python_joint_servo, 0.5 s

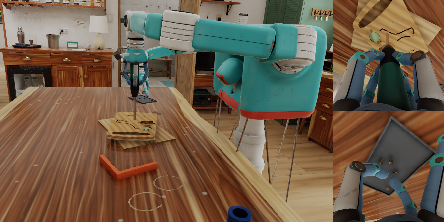R joints 39 79 -47 85 -93 77 -8, 436 -529 795, -1 3 -100, -93 -36 0, 7, tips 0 -10 111, 94 0 110, 0 10 111, -95 0 110. L joints 96 22 -70 76 -85 91 75, 472 -15 967, 0 -5 -100, 100 3 0, 21, tips 0 17 122, 17 0 122, 0 -16 122, -18 0 122. Torso joints 394. Base. Camera 477 953 1166, -12 -95 -30, -99 12 5
right.servo_j([0.675, 1.386, -0.828, 1.485, -1.621, 1.342, -0.148])
right.gripper.move(0.007)
right.move_thumb(0.000, -0.010, 0.111)
right.move_index(0.094, 0.000, 0.110)
right.move_middle(0.000, 0.010, 0.111)
right.move_ring(-0.095, 0.000, 0.110)
left.servo_j([1.678, 0.385, -1.228, 1.331, -1.489, 1.593, 1.315])
left.gripper.move(0.021)
left.move_thumb(0.000, 0.017, 0.122)
left.move_index(0.017, 0.000, 0.122)
left.move_middle(0.000, -0.016, 0.122)
left.move_ring(-0.018, 0.000, 0.122)
torso.move(0.394)
base.move(0.000, 0.000, 0.000)

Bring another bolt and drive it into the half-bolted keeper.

right.servo_j([0.675, 1.387, -0.828, 1.486, -1.621, 1.341, -0.147])
right.move_index(0.097, 0.000, 0.107)
right.move_middle(0.000, 0.011, 0.111)
right.move_ring(-0.096, 0.000, 0.108)
left.servo_j([1.648, 0.374, -1.250, 1.317, -1.515, 1.562, 1.299])
left.gripper.move(0.006)
left.move_thumb(0.002, -0.006, 0.107)
left.move_index(-0.018, -0.007, 0.096)
left.move_middle(0.008, 0.021, 0.093)
left.move_ring(0.017, -0.003, 0.093)
